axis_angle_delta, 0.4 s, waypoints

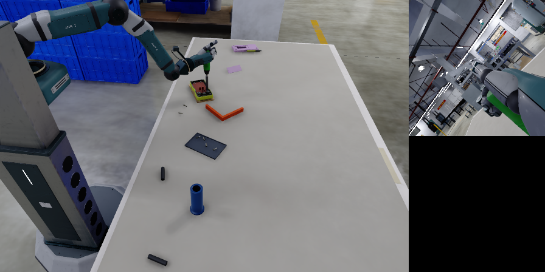R 548 -589 996, 95 -26 15, -28 -95 10, 0, tips 67 94 79, 22 41 75, 4 40 74. Base. Camera -722 -729 1551, 74 10 -66, 13 -99 0

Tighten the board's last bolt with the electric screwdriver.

position: 0.0 0.0 -0.6; rotation: 0.64 0.77 -0.02 1.2; thumb: -0.4 0.2 0.0; index: 0.0 0.1 -0.6; middle: 0.0 0.3 -0.6
base: 0.0 0.0 0.0
